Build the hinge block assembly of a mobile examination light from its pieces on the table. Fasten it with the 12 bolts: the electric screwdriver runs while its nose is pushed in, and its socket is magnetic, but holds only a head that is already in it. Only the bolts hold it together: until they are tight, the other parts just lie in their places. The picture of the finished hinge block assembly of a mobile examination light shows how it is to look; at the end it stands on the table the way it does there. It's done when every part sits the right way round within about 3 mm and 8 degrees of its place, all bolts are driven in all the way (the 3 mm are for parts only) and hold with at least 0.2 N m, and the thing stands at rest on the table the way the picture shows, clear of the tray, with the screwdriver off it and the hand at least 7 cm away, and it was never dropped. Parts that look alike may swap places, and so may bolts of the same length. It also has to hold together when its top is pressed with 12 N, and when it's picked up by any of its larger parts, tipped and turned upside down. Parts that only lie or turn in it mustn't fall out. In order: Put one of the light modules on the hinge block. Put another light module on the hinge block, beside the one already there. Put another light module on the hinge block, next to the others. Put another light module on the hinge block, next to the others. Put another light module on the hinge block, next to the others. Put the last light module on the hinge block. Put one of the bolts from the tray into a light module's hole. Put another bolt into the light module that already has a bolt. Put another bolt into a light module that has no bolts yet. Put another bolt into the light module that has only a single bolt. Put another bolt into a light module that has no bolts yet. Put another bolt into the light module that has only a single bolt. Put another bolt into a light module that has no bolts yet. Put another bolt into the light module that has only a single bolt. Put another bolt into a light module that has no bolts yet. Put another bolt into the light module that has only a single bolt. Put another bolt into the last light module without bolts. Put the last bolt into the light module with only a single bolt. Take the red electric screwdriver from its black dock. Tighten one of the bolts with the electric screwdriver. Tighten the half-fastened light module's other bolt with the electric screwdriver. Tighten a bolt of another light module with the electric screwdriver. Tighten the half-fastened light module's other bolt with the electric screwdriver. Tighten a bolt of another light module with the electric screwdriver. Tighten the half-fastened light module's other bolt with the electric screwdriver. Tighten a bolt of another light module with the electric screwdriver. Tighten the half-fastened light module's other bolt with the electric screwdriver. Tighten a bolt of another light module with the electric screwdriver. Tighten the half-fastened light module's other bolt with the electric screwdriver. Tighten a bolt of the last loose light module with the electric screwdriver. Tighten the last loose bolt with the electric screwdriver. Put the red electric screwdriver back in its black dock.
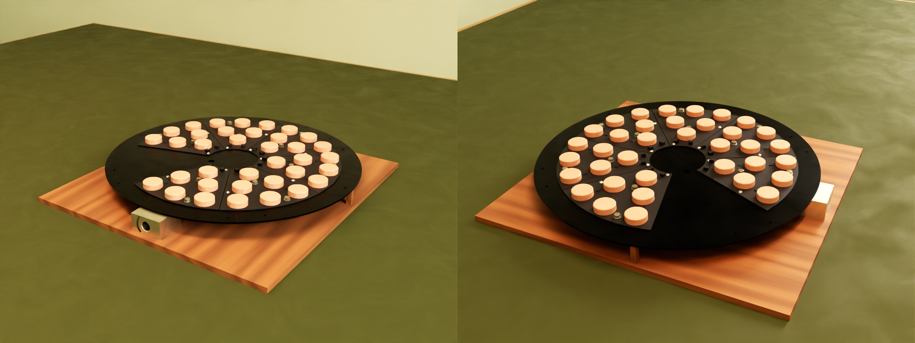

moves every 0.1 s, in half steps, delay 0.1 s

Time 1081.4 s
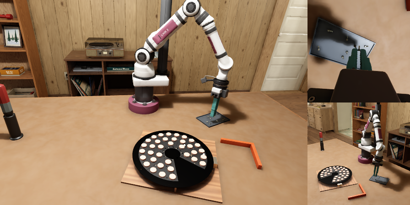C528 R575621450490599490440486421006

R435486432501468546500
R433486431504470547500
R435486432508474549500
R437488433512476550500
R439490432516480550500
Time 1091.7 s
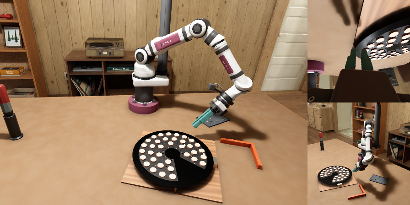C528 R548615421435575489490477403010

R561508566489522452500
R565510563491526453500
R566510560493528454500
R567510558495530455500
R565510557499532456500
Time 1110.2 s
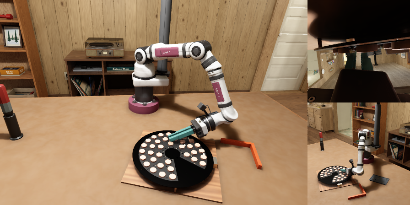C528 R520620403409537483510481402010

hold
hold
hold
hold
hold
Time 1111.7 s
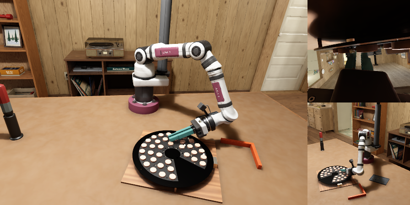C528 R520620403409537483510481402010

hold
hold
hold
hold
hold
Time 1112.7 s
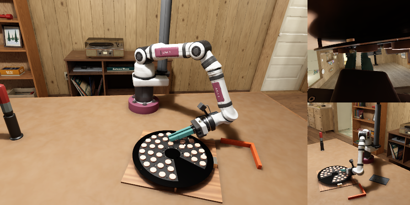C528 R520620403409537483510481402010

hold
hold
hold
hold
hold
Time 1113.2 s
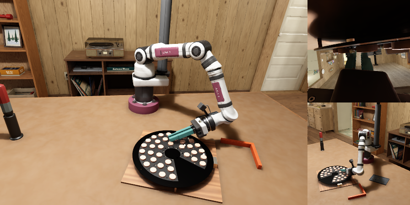C528 R520620403409537483510481402010

hold
hold
hold
hold
hold
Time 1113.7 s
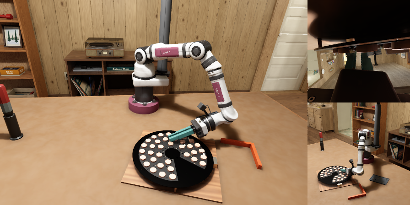C528 R520620403409537483510481402010

hold
R500488500
R502468501
R507466505492506494500
R515478511478512485500
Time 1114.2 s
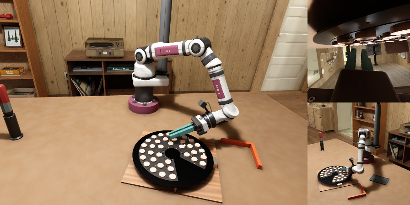C528 R520616403409538483510480403010

R522488515467518480500
R527494520462522478500
R528498522460524477500
R528498522460526477500
R529498523462528478500
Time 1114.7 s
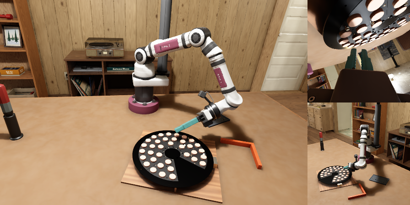C528 R527613408415550485486450415010

R529500525462528478500
R529502525462530476500
R529500525464532477500
R529500525466534477500
R531502526466534477500
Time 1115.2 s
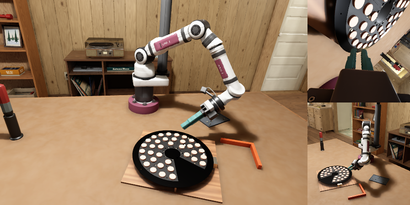C528 R534613416424563487453431445010

R531502526468534478500
R531502526470536479500
R532502526471538477500
R532502526471538477500
R532504526472540480500
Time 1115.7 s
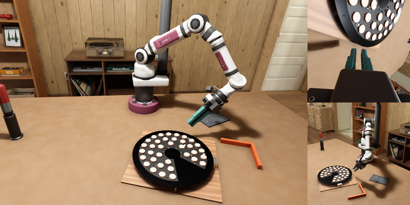C528 R543614423434575490427433487010

R534504527473540480500
R534504527474540479500
R532504526476542479500
R532506528478544480500
R532506528478544480500
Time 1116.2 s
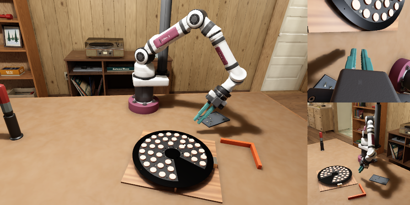C528 R552616431446584493419450532010

R532506528480544481500
R533506529482546482500
R533506529482546480500
R534504527482546480500
R535504525483548482500
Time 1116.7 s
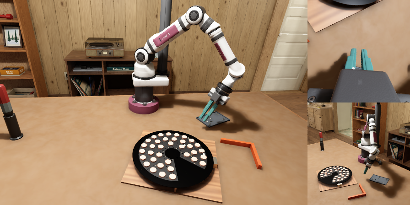C528 R562618440460591497435474571010

R535506525487548484500
R535506525488548482500
R534506527488548482500
R534504527490550483500
R532504526492550484500
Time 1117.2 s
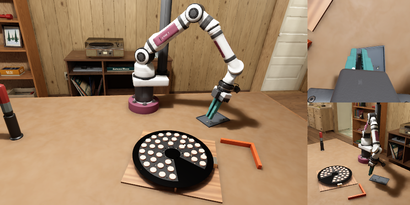C528 R572619447474596500471492595010

R532506526493548484500
R532506526495546487500
R528512522496540488500
R520520515496532490500
R510528508496520494500
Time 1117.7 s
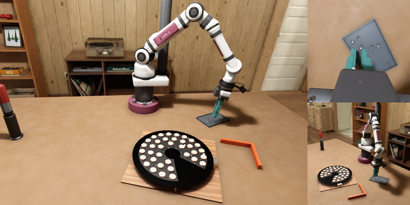C528 R581622453486599503512499599010

R503532503499508497500
R499526502
hold
R500502500
hold
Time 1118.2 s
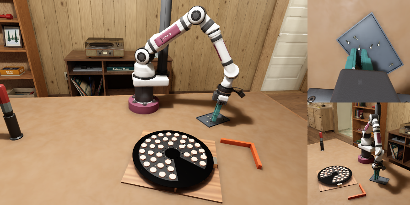C528 R581628454488599502518500598010

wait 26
R500504500
R501508503
R501510503
R500510500
R500508500
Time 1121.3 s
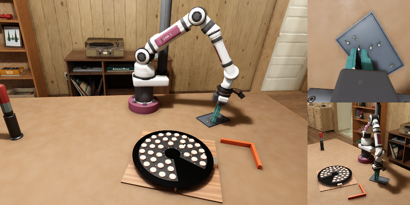C528 R581629454488599502518500598010

R500506500
R500504500
hold
hold
hold
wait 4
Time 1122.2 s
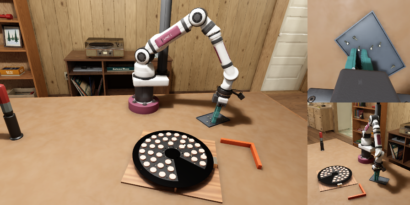C528 R581630454488599502518500598010

hold
hold
hold
hold
hold
R500502500500500500490
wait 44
R499490497
R499472497
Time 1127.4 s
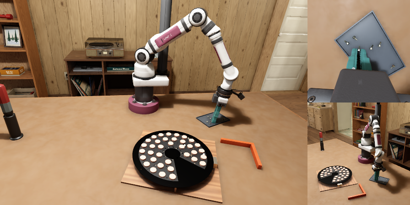C528 R581630454489599502518500598006

R488460487506498500500
R473462467517494501500
R457470448528488501500
R442478435534484497500
R433482431539484490500
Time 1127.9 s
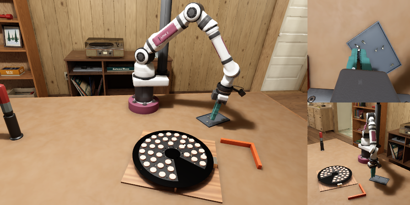C528 R576622448489598514514488598006

R430484434540484482500
R431484441536486471500
R434486449531490461500
R435486458525492456500
R435488464516494450500
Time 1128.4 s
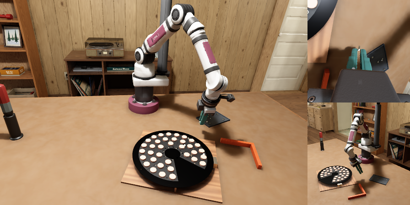C528 R558616431506589545494455589006

R436490471506496448500
R439494475500500448500
R440496477491502449500
R442498478484506450500
R443500481478508454500
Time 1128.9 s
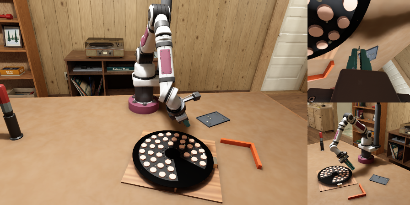C528 R541613423546574549470460587006

R442500483472510458500
R441498485468512463500
R443500487465512468500
R453506489469510474500
R463514491476508479500
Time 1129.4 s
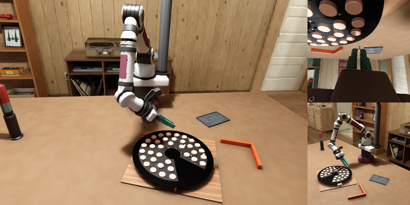C528 R525613418576560525471497596006

R476520495484506487500
R490528498
R497524501
R500512500
R500502500500500500500
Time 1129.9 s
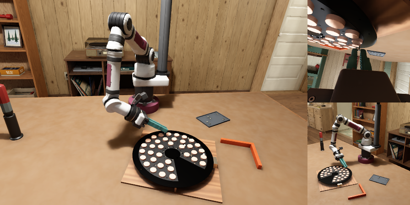C528 R520618417584553514476512596006

R500500500
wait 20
R501502498
R499504497
R499506497
R501506498
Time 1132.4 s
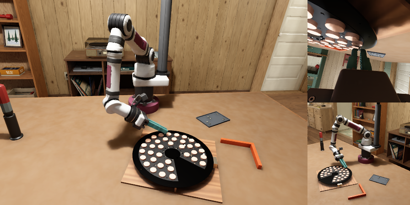C528 R520619417584553514476512596006

R500504500
R500504500
hold
hold
hold
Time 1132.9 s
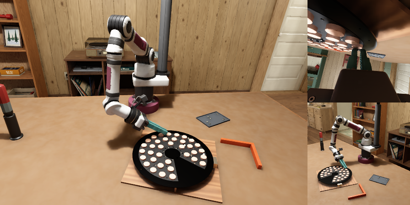C528 R520620417584553514476512596006

R500500500
hold
hold
hold
hold
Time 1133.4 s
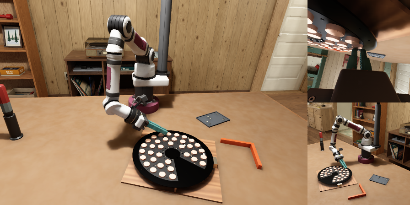C528 R520620417584553514476512596006

R500500500500500500514
R500500500500500500504
hold
hold
hold
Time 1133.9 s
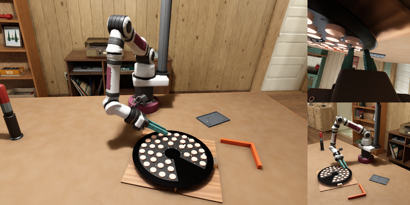C528 R520620417584553514476512596019

hold
hold
hold
hold
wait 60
R502484501
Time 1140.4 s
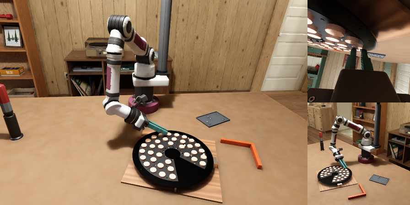C528 R520620417584553514476512596010

R504464502501500503500
R517464505513496512500
R537478511526490521500
R554490516533488529500
R561496519536488532500
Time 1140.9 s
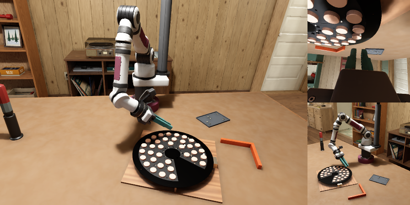C528 R525614418576560525471497596010

R563498520535490536500
R561500521531492541500
R560500523527494546500
R561502525521496550500
R560502527514498551500
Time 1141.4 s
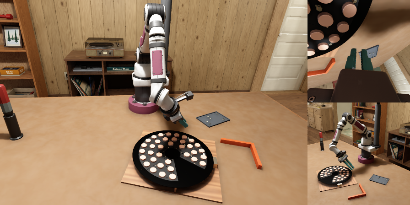C528 R542614424546574549473459587010

R559502531506502552500
R561504536498504553500
R561506540488508551500
R563508547480512548500
R565510553474514543500
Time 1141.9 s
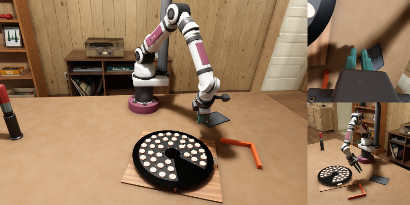C528 R558615434507588547500453588010

R565512562467516534500
R564512570461518525500
R562512575462520514500
R557514577465520505500
R544520566472518499500
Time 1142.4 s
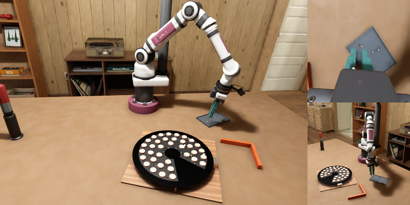C528 R576619452488598516523487596010

R534526549479514498500
R521532528487508499500
R508534512
R501524503
R498510499
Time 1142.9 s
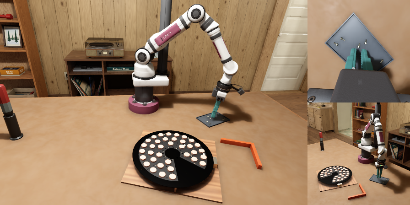C528 R582627461488599503531501595010

hold
hold
hold
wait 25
R498504499
R496508498
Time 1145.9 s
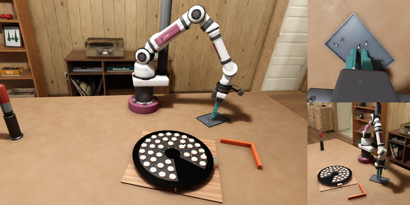C528 R582627461489599504531500595010

R497510501
R499510502
R500510500
R500510500
R500506500
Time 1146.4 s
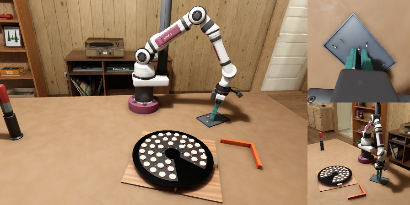C528 R582630461489599504531500595010

R500502500
hold
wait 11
R500502500500500500490
hold
hold
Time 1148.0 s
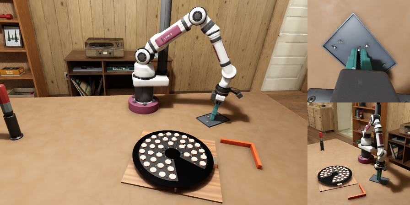C528 R582630461489599504531500595006

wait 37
R500498500
R499480497
R495462491502498501500
R478460474509488504500
R462466456517480505500
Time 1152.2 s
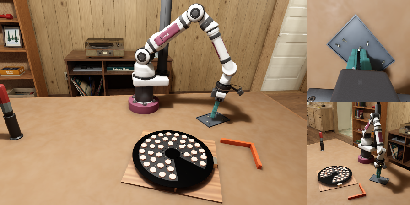C528 R581625459489599505529499596006

R445472438522472505500
R432478429526466504500
R426484428532464502500
R425486435534464497500
R425488441535464488500
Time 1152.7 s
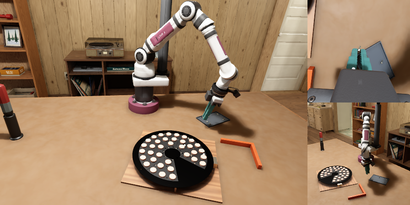C528 R564618443483595525501475597006

R427488446535466482500
R432488450534468475500
R437490453532470470500
R441492454527474466500
R442494457524476462500
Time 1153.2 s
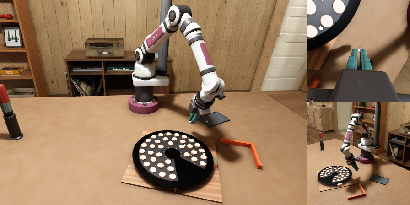C528 R545614429493586550466451580006

R445496456520478456500
R447498454517480453500
R449498455511482453500
R452498454507484451500
R452500454504488450500
